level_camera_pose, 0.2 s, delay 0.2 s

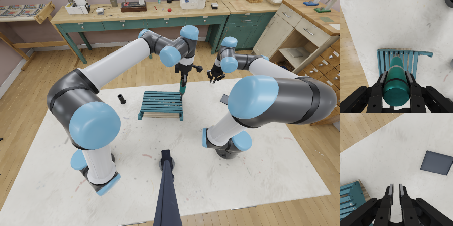R 322 647 652, 0 100 1, 93 1 -36, 12. L 82 544 539, 0 100 0, -3 0 -100, 39. Camera 847, 0 87 50, 100 0 0
R580662413500600501593501464012 L521636385500600500497500400039

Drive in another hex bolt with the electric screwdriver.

L520633375500600500497500400029
